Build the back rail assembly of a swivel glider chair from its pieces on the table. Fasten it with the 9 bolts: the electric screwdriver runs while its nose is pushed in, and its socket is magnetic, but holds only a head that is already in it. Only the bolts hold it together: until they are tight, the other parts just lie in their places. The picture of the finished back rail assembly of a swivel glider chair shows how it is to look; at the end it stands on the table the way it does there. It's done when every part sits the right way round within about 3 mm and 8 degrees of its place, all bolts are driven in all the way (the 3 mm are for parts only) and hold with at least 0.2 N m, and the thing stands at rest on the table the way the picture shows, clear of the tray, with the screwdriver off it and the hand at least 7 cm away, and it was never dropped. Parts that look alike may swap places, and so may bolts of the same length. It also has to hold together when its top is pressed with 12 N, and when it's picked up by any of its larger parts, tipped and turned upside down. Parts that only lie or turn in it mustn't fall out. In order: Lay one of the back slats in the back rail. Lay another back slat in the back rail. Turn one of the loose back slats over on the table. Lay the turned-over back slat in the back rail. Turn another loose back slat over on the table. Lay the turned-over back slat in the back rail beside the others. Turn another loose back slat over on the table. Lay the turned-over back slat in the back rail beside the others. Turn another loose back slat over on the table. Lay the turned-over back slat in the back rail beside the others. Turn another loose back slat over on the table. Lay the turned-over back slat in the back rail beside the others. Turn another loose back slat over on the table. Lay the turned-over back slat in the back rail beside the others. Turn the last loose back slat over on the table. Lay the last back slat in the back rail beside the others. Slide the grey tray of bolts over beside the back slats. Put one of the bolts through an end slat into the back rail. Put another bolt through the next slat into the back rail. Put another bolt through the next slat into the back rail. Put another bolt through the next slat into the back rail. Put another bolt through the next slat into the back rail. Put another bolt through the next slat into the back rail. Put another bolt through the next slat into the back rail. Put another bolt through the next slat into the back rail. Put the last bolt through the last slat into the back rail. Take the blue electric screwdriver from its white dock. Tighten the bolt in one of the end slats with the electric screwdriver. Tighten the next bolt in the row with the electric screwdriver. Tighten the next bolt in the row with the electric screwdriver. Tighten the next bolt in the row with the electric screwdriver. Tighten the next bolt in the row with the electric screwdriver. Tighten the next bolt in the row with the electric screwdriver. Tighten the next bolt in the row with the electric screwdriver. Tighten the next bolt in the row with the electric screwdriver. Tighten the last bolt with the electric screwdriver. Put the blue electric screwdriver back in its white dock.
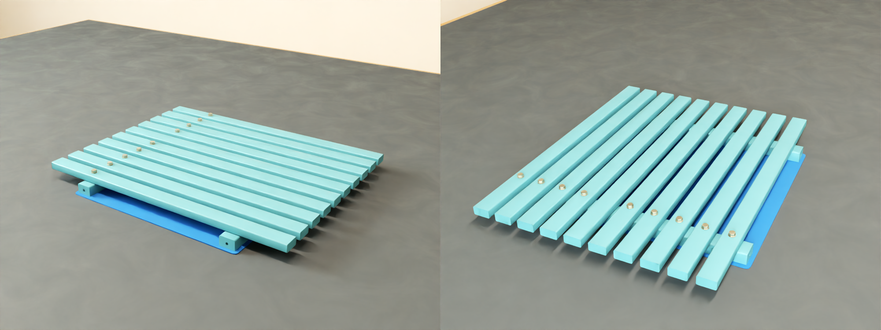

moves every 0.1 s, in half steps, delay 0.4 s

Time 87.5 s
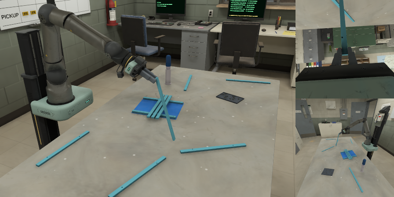C525 R510606517581550470535500594017e386542571

R445536496500480486500
R428536504499488496500
R421538507501494509500
R418542511503498522500
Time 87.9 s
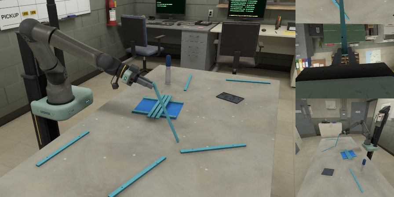C525 R506612515590540483518500598017e372555547

R416548508505500533500
R417552509504500538500
R418558506504500538500
R423562508504500538500e521446561
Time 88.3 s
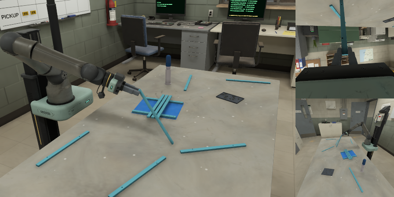C525 R489620515591540490510500599017e353567536

R430562506504500538500
R439566509505500540500
R442568507505500540500
R451570506504500538500
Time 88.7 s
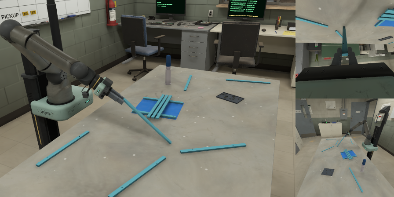C525 R471632517577563492510500599017e349556549

R457572504504502538500
R463574503504500538500
R468574502504500538500
R475576502503500537500
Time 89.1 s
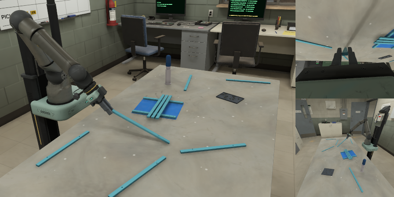C525 R457647519556583495510500600017e358547558

R481574503502500535500
R486566500502500532500
R491556501502500528500
R496546501501500523500
